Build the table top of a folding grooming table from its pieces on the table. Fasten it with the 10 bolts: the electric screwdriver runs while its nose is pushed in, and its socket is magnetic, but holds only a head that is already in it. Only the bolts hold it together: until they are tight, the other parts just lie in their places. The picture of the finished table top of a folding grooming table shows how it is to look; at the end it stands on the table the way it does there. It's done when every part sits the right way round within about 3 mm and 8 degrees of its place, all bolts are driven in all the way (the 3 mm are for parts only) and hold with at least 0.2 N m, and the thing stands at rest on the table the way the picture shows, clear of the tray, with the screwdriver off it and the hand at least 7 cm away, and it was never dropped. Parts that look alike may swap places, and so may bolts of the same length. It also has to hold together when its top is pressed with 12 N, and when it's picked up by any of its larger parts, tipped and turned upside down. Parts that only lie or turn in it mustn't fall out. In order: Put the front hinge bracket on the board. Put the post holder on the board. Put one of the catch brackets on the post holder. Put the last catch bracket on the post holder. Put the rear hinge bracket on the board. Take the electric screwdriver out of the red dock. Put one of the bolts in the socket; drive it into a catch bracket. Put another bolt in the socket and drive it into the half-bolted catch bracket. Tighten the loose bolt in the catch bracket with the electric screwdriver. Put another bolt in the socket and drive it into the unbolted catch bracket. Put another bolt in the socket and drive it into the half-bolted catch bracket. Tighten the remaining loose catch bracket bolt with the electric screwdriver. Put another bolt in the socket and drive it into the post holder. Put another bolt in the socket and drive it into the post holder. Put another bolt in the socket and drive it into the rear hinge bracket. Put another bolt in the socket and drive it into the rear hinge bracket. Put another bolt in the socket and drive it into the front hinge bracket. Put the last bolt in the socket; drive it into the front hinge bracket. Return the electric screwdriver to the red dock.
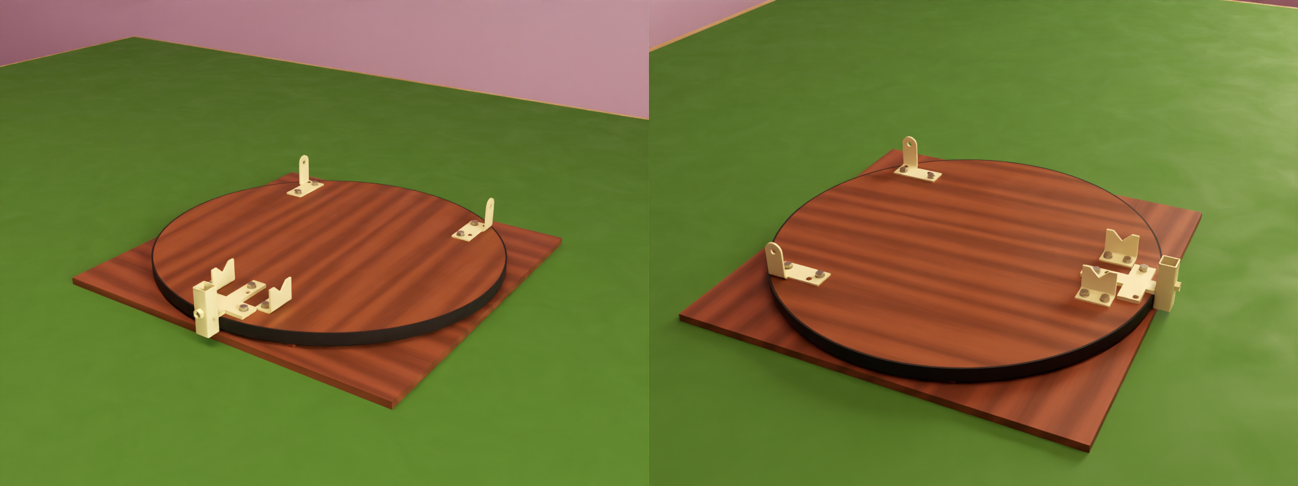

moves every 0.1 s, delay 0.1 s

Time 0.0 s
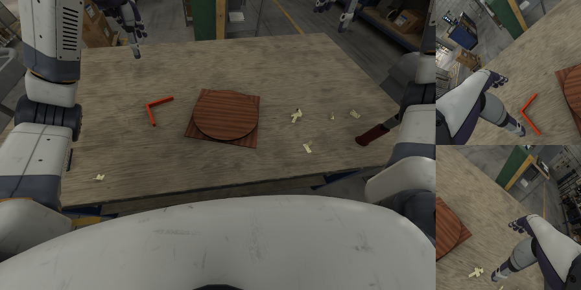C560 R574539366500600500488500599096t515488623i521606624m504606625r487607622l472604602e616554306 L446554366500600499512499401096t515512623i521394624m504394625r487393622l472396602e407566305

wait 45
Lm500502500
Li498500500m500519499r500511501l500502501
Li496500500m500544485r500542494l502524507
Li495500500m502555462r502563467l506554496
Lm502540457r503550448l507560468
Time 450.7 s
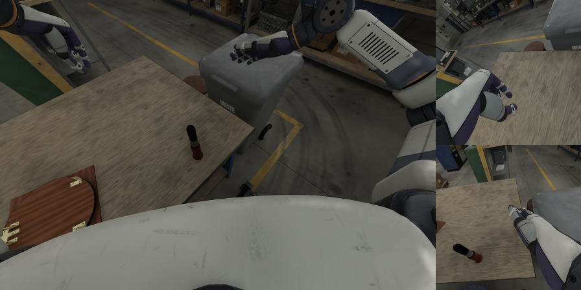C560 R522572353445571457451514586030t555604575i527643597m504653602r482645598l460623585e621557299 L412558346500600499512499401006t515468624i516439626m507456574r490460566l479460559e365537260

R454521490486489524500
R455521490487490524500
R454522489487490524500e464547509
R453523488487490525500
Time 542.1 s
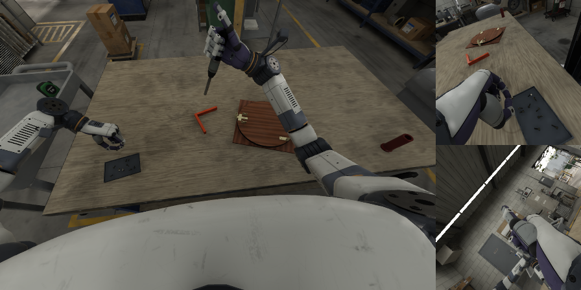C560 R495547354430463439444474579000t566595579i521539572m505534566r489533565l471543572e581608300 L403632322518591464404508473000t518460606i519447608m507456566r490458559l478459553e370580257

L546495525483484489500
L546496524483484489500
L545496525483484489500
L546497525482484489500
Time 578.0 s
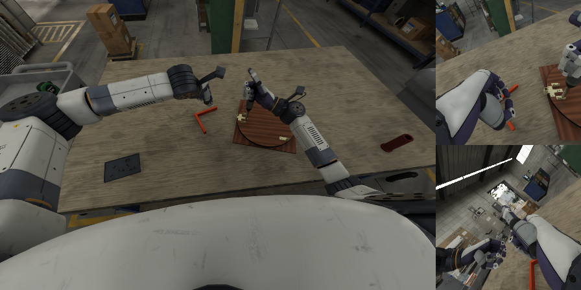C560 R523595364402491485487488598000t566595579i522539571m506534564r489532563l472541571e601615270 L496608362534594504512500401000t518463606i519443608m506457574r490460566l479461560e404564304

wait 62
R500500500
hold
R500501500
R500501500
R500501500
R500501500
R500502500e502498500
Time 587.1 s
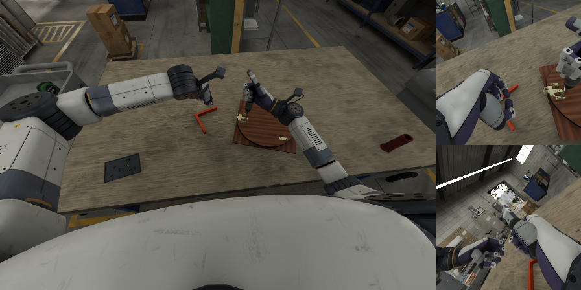C560 R522598364401491485487488598000t566595579i522539571m506534564r489532563l472541571e601616271 L496608363534594504512500401000t518463606i519443608m506457574r490460566l479461560e404564305

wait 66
R501500500
R501498500
hold
hold
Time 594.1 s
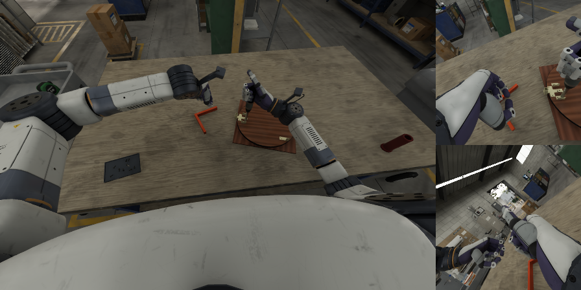C560 R522597364401491485486488598000t566595579i522539571m506533564r489532563l472541571e601616271 L496608362534594504512500401000t518463606i519443608m506457574r490460566l479461560e404564304

hold
R500500499
R500501500
R501502500
hold
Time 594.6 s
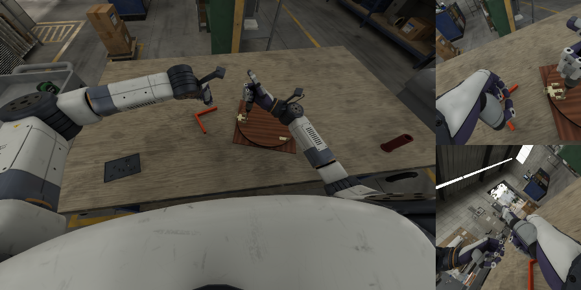C560 R523597364402491485487488598000t566595579i522539571m506533564r489532563l472541571e601616270 L496608362534594504512500401000t518463606i519443608m506457574r490460566l479461560e404564304

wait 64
R500502500
R500503500
R500504500
R500505500
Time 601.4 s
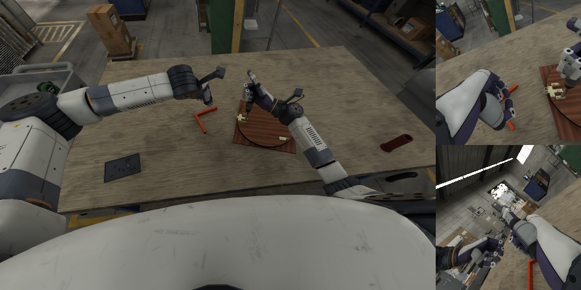C560 R523598364401491485486487598000t567595579i522539571m506533564r489532563l472541571e601616271 L496608363534594504512500401000t518463606i519443608m506457574r490460566l479461560e404564305

R500505500
R501505500
hold
Rl500500497
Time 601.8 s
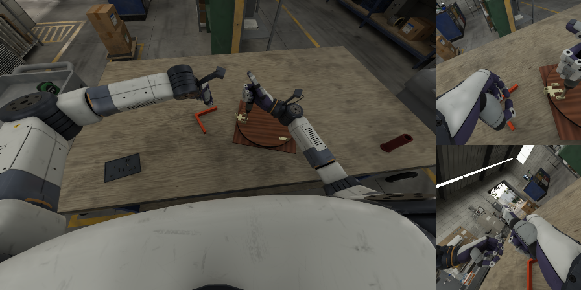C560 R523599364401492485486487598000t567595579i522539571m506533564r489532563l472541571e601616271 L496608363534594504512500401000t518463606i519443608m506457574r490460566l479461560e405564305

R501504501
hold
R501504501
hold
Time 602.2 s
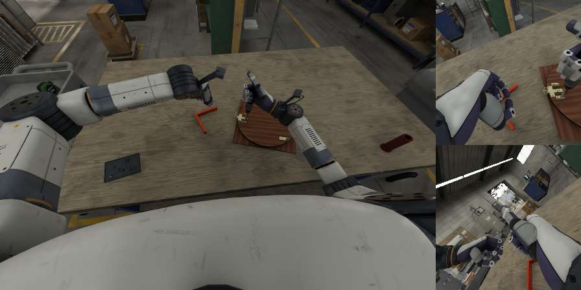C560 R523599364401492485486487598000t567595579i522539571m506533564r489532563l472541571e600616271 L496608363534594504512500401000t518463606i519443608m506457574r490460566l479461560e405564305

R500504501
hold
Rr499502495
R501504501
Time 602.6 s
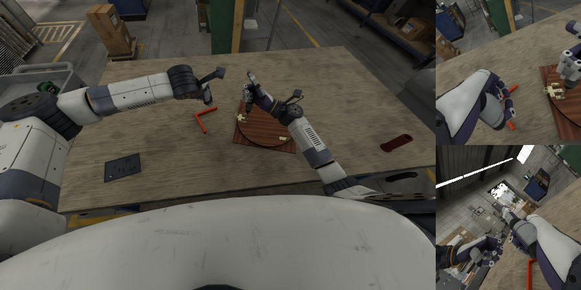C560 R523599364401492485486487598000t567595579i522539571m506533564r489532563l472541571e600616271 L496608363534594504512500401000t518463606i519443608m506457574r490460566l479461560e405564305

hold
hold
R500502501
R500500501
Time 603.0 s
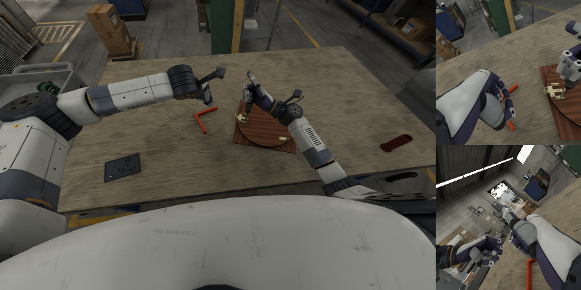C560 R523599364401492485486487598000t567595579i522539571m506533564r489532563l472541571e600616271 L496608363534594504512500401000t518463606i519443608m506457574r490460566l479461560e405564305

R500499501
R501498500
hold
hold
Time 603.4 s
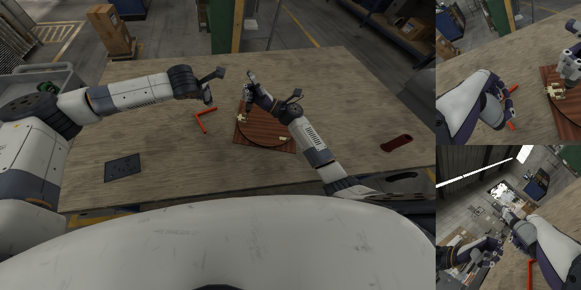C560 R522598364401492485486488598000t567595579i522539571m506533564r489532563l472541571e601616271 L496608363534594504512500401000t518463606i519443608m506457574r490460566l479461560e404564304

R500499500
hold
hold
Rr500502495
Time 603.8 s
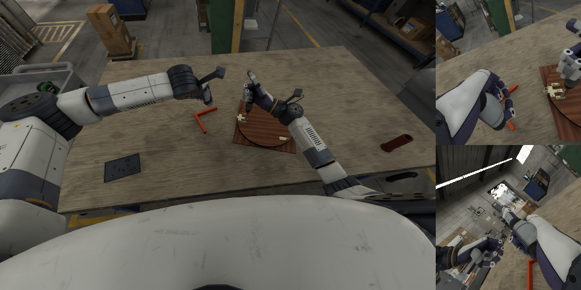C560 R523598364401491485486488598000t567595579i522539571m506533564r489532563l472541571e600616270 L496608362534594504512500401000t518463606i519443608m506457574r490460566l479461560e404564304

Rl500500497
hold
Rm500502494
hold
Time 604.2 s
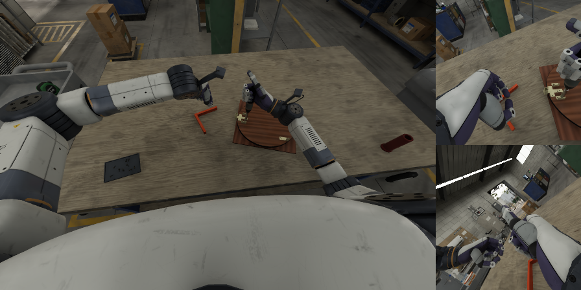C560 R522598364402491485486488598000t567595579i522538571m506533564r489532563l472541571e600616270 L496608362534594504512500401000t518463606i519443608m506457574r490460566l479461560e404564304

hold
hold
hold
hold
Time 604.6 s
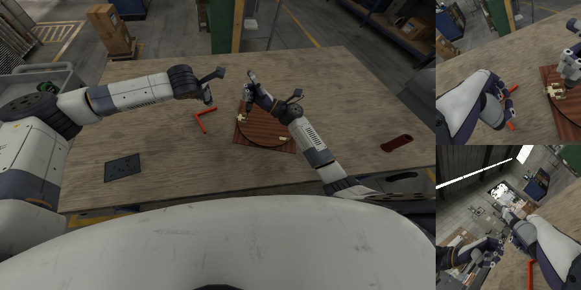C560 R523598364402491485486488598000t567595579i522538570m506533564r489532563l472541571e600616270 L496608362534594504512500401000t518463606i519443608m506457574r490460566l479461560e404564304

hold
hold
hold
hold
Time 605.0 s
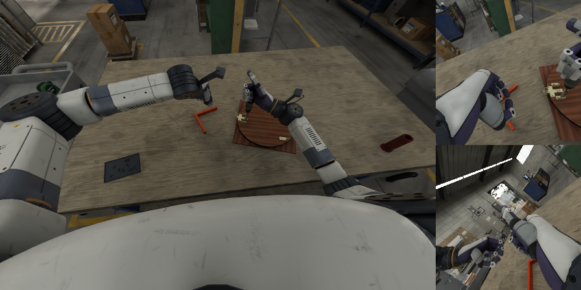C560 R523598364402491485486488598000t567595579i522538570m506533564r489532563l472541571e600616270 L496608362534594504512500401000t518463606i519443608m506457574r490460566l479461560e404564304

hold
hold
hold
hold
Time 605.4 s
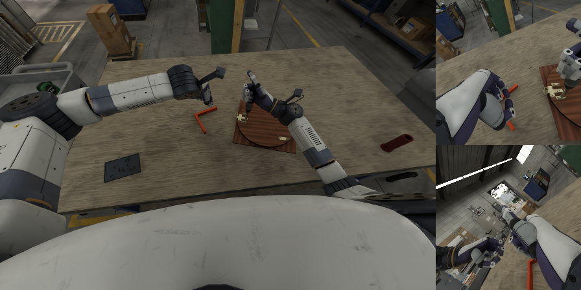C560 R522598364402491485486488598000t567595579i522538570m506533564r489532563l472541571e600616270 L496608362534594504512500401000t518463606i519443608m506457574r490460566l479461560e404564304

hold
hold
hold
hold
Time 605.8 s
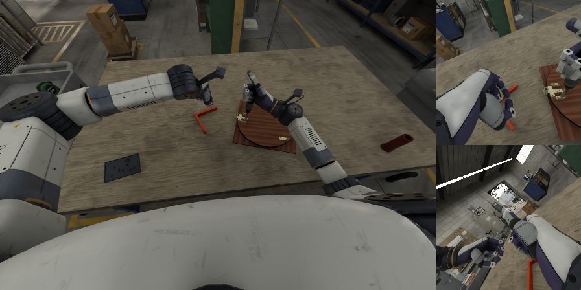C560 R523598364402491485486488598000t567595579i522538570m506533564r489532563l472541571e600616270 L496608362534594504512500401000t518463606i519443608m506457574r490460566l479461560e404564304

hold
hold
hold
hold
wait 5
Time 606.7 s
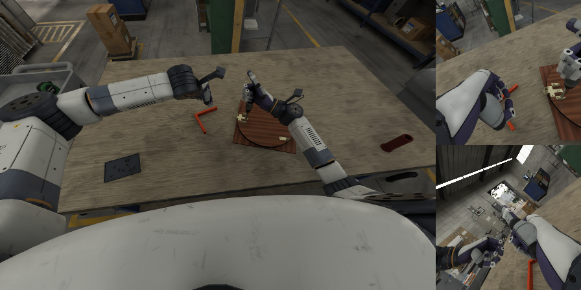C560 R522598364402491485486488598000t567595579i522538570m506533564r489532563l472541571e600616270 L496608362534594504512500401000t518463606i519443608m506457574r490460566l479461560e404564304

hold
hold
hold
hold
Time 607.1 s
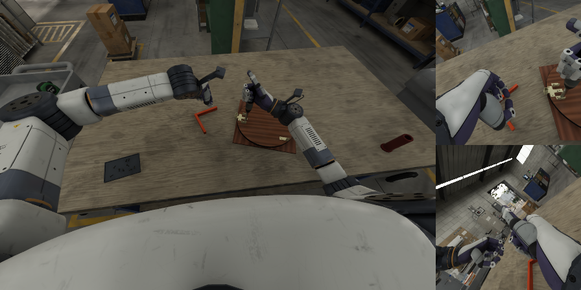C560 R523598364402491485486488598000t567595579i522538570m506533564r489532563l472541571e600616270 L496608362534594504512500401000t518463606i519443608m506457574r490460566l479461560e404564304

hold
hold
hold
hold
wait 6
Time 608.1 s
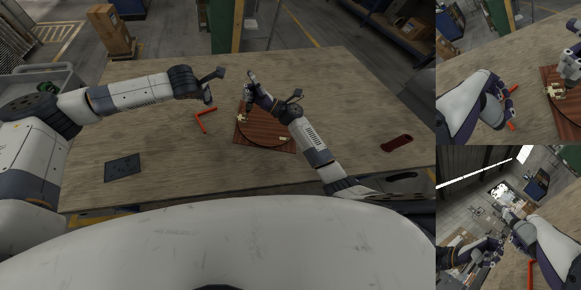C560 R522598364402491485486488598000t567595579i522538570m506533564r489532563l472541571e600616270 L496608362534594504512500401000t518463606i519443608m506457574r490460566l479461560e404564304

hold
hold
hold
hold
